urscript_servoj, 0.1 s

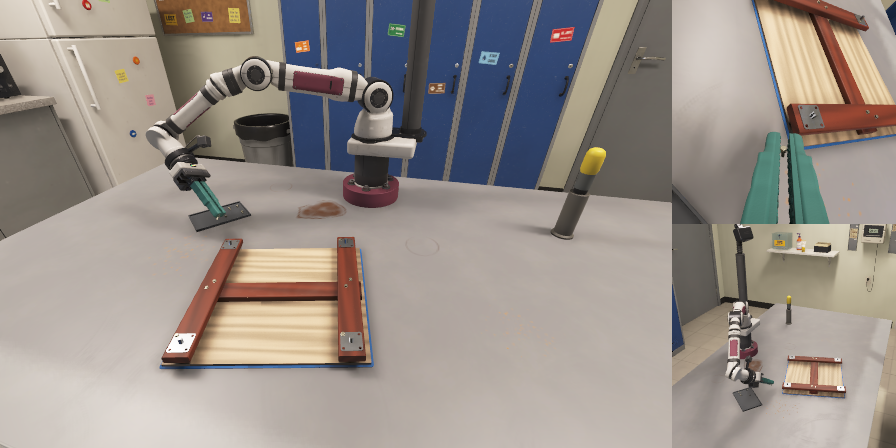R joints 63 72 52 0 116 -30, 326 -307 75, 32 73 -61, 91 -5 41, 6. Camera 867 158 434, -81 -26 -52, -29 96 -2
servoj([1.0969, 1.2567, 0.9039, -0.0037, 2.0195, -0.5176])
rq_move(236)

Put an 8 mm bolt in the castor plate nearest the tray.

servoj([1.1224, 1.1961, 1.0796, 0.1798, 1.8840, -0.2895])
rq_move(255)
